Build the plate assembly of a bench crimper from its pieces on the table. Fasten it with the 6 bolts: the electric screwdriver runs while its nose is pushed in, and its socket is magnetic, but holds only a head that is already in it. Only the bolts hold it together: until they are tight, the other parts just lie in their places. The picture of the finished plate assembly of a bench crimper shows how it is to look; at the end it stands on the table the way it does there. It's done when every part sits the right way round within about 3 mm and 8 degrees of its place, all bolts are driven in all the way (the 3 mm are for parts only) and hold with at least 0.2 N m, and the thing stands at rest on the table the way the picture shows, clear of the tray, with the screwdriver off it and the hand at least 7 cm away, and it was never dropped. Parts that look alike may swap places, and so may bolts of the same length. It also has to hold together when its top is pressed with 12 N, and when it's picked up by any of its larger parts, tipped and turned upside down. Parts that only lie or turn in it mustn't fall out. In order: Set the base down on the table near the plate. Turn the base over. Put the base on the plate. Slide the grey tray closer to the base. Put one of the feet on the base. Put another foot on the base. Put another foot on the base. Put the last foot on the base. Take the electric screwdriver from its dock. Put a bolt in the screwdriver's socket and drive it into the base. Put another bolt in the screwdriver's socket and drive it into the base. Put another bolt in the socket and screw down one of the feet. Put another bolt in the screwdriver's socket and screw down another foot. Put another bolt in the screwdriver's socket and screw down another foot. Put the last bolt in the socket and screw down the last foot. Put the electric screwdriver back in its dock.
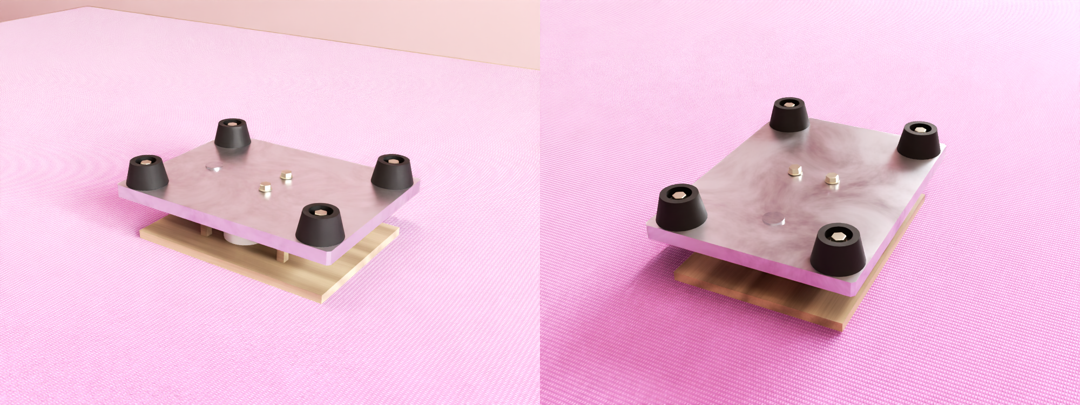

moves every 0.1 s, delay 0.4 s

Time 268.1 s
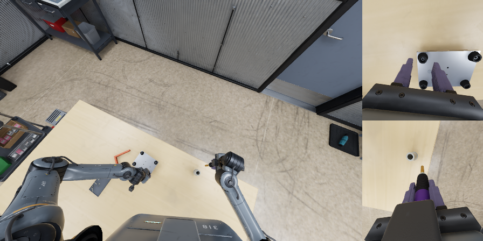C569 R545691255485599496506505600029e576645176 L437741239501600500428501569044e379618246

R486498502
L501499500
R500499500 L501500500
hold
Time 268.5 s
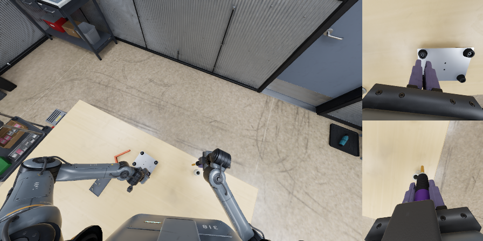C569 R527690257474596494506508600029e567648181 L437735239501600500428501569009e376615246

hold
hold
L500500501500501500500
L500501501500504500500
